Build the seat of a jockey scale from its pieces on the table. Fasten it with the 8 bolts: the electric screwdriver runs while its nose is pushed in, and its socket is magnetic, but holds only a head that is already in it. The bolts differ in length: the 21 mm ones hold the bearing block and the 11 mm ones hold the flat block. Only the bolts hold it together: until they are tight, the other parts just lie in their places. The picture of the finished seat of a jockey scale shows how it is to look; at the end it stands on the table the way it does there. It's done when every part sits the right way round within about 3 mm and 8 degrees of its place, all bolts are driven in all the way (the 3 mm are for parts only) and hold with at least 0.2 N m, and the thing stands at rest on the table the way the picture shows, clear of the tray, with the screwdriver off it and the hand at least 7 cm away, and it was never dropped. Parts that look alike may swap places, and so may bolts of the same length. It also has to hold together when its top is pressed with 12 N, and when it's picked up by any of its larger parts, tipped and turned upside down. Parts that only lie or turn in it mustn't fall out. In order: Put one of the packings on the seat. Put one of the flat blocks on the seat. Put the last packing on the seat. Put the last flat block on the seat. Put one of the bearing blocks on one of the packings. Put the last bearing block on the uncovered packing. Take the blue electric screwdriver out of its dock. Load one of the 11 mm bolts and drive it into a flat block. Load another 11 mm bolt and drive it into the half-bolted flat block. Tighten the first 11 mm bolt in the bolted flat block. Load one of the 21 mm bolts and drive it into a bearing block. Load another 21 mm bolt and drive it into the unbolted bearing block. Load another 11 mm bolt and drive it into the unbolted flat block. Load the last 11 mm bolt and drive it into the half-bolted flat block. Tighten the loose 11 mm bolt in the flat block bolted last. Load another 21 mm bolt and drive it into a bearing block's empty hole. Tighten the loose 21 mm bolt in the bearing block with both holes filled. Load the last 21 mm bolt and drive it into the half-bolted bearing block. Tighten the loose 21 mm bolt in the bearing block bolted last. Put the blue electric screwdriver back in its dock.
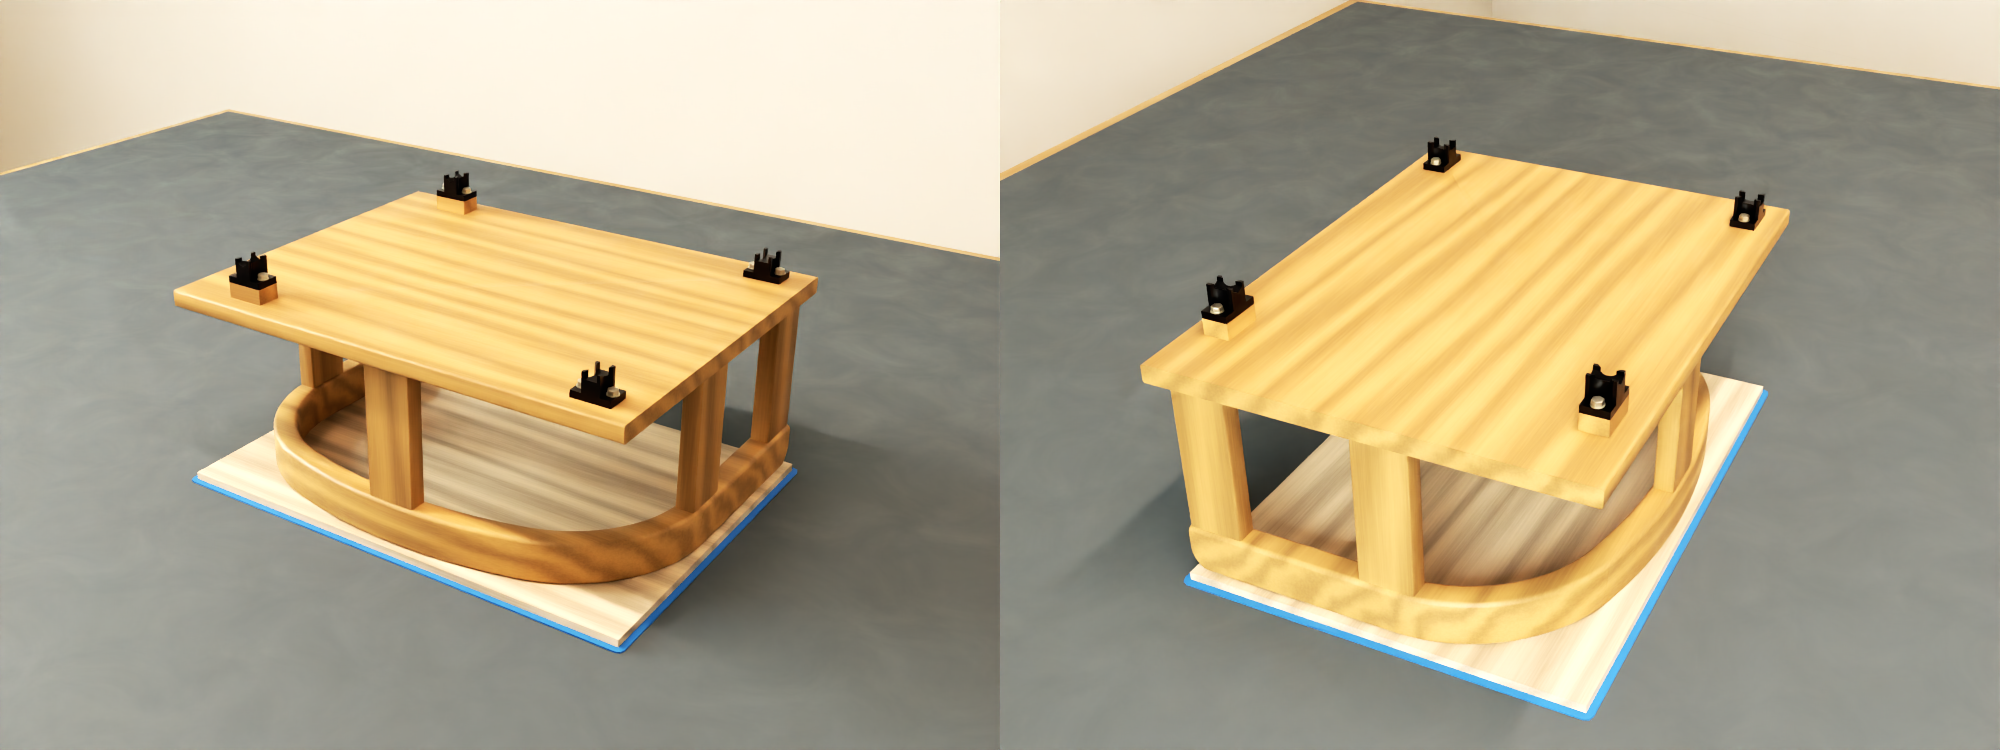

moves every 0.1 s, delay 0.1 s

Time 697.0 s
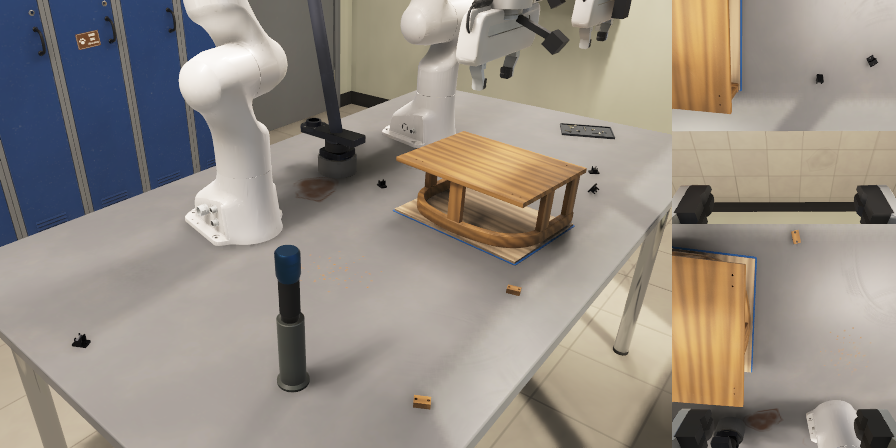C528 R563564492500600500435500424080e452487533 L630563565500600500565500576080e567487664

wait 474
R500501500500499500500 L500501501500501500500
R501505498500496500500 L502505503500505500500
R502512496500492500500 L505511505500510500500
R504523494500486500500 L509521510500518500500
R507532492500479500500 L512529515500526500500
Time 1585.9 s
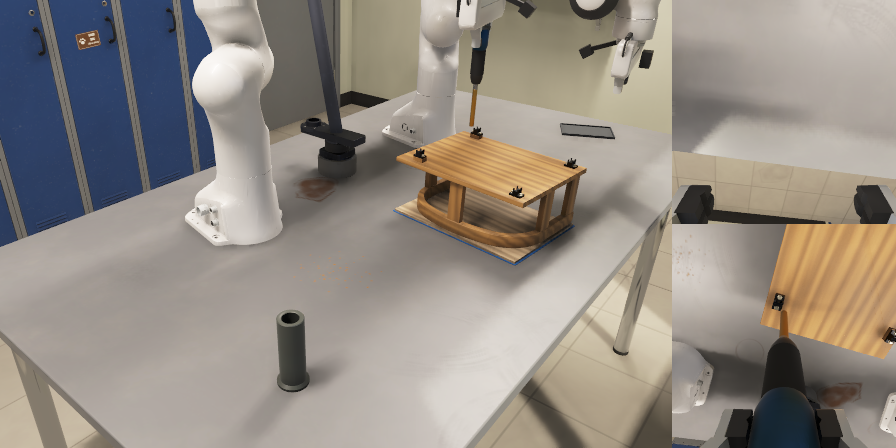C528 R575566577503600498451500413034e463488538 L670598607500600500551500586080e579488657

R477499457
R476500454
R476500454
R476499454
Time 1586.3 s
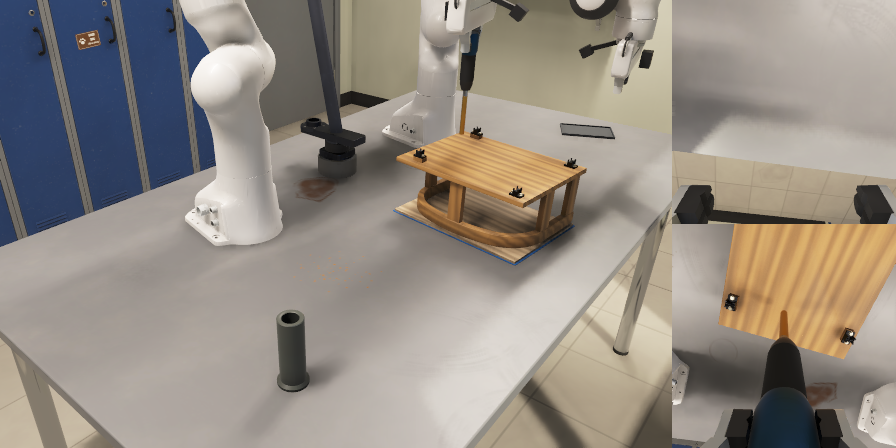C528 R566565560503600499451501413034e449488539 L670598607500600500551500586080e579488657

R476499454
R478499453
R480499453
R484499452
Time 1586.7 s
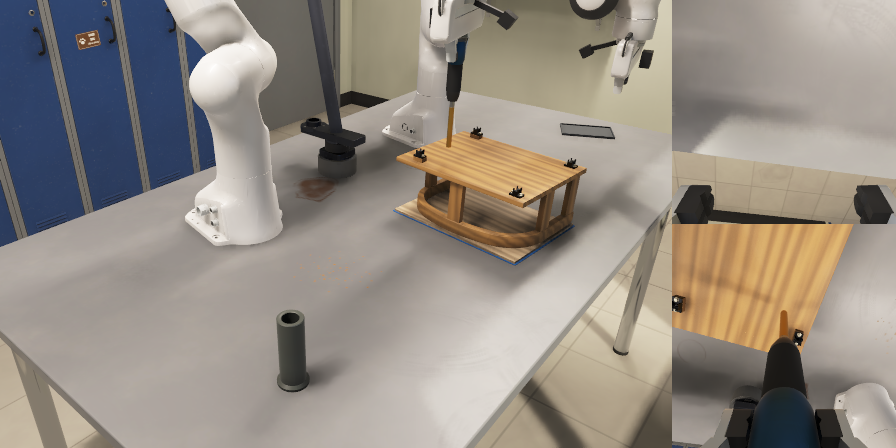C528 R555565541503600499451500413034e436489539 L670598607500600500551500586080e579488657

R487500451
R490501449
R492501448
R492502448
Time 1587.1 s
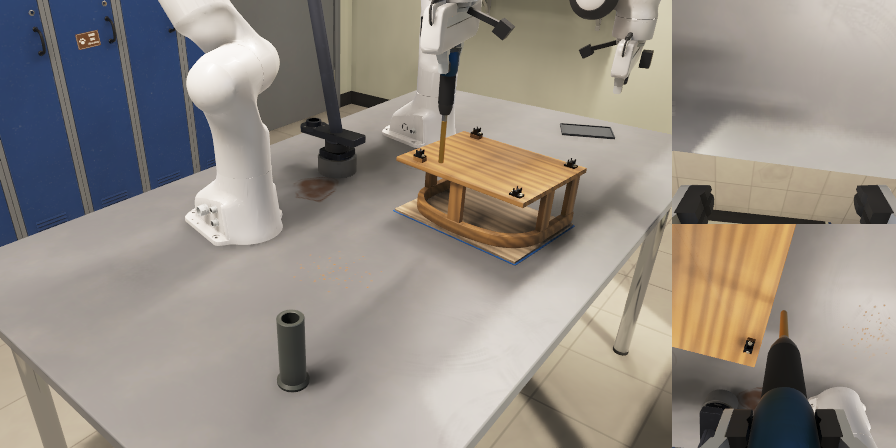C528 R549566520503600499451500413034e432490539 L670598607500600500551500586080e579488657

R490503449
R487503450
R484502450
R481502451
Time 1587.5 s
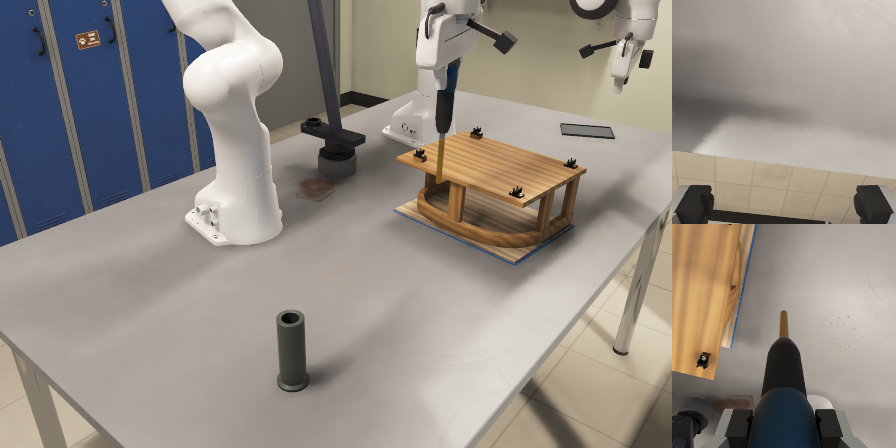C528 R545567499502600499451500413034e433490538 L670598607500600500551500586080e579488657

R479501453
R476501454
R473501455e496501496
R470502457
